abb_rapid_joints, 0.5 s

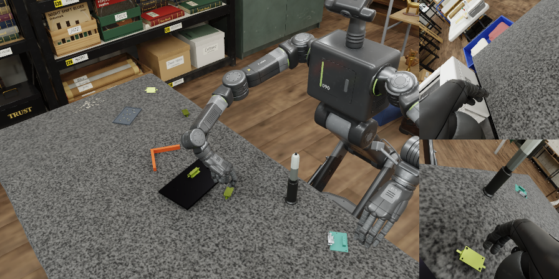R joints 78 13 -91 35 122 -85 -106, 548 -104 70, 0 0 -100, -53 85 0, 45, tips 15 17 124, 24 77 125, 6 76 125, -10 40 66, -21 39 60. L joints 60 68 -28 89 69 -85 9, 509 480 315, -1 0 -100, -100 0 1, 96, tips 15 12 123, 21 -106 124, 4 -106 125, -13 -107 122, -28 -104 102. Torso joints 296. Base. Camera 1225 799 1155, -45 -65 -61, -80 60 -5
T_ROB_R: MoveAbsJ [78.5,13.3,-91.2,34.8,122.4,-84.9,-105.8], vmax, fine, tool0;
T_ROB_R: g_MoveTo 45.0;
T_ROB_R: Set_thumb [15.0,16.6,124.3];
T_ROB_R: Set_index [24.0,76.6,125.3];
T_ROB_R: Set_middle [6.3,76.5,125.4];
T_ROB_R: Set_ring [-10.1,40.3,65.8];
T_ROB_R: Set_little [-21.0,39.1,59.5];
T_ROB_L: MoveAbsJ [60.3,67.7,-27.7,88.9,69.3,-84.8,9.1], vmax, fine, tool0;
T_ROB_L: g_MoveTo 96.0;
T_ROB_L: Set_thumb [15.0,12.0,123.1];
T_ROB_L: Set_index [21.1,-105.7,124.2];
T_ROB_L: Set_middle [4.0,-106.2,125.3];
T_ROB_L: Set_ring [-12.5,-106.9,121.5];
T_ROB_L: Set_little [-28.2,-104.4,102.2];
Set_torso [295.6];
Set_base [0.0,0.0,0.0];

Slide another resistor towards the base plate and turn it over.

T_ROB_R: MoveAbsJ [75.1,10.1,-90.6,28.2,120.9,-84.9,-110.9], vmax, fine, tool0;
T_ROB_R: Set_thumb [15.1,16.3,124.3];
T_ROB_R: Set_index [24.4,77.0,125.3];
T_ROB_R: Set_middle [6.3,76.8,125.8];
T_ROB_R: Set_ring [-9.7,40.5,66.1];
T_ROB_R: Set_little [-21.3,39.1,60.0];
Set_base [0.0,0.1,0.0];
